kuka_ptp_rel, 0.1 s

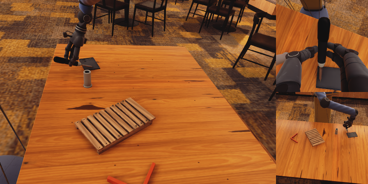R joints 79 0 -112 84 -71 13 87, 559 176 73, -39 -3 -92, 4 100 -5, 23, tips 0 -22 177, 15 23 178, -15 23 178. Torso joints 862. Base. Camera 274 -962 708, 46 67 -58, 86 -50 10

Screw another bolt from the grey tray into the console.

PTP_REL {A1 0.43, A2 0.21, A3 0.44, A4 0.62, A5 -0.38, A6 0.16, A7 0.35}
GRIP(7.9)
